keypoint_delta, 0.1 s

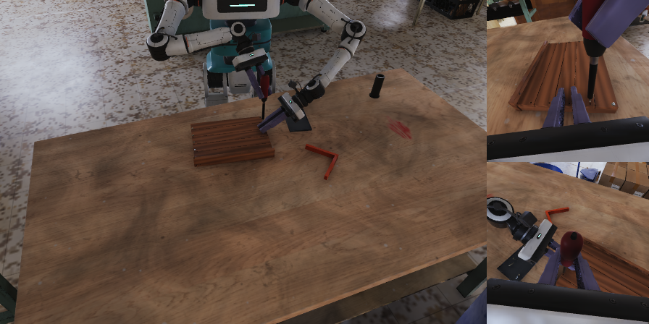R 86 754 1137, 41 70 -59, -82 0 -57, 29. L 80 888 1094, -80 52 -29, -34 0 94, 15. Base. Camera 1693, 0 70 71, 100 0 0

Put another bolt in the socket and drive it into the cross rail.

R500499500477500485523500516 L500501500501500496498500505 B500500500
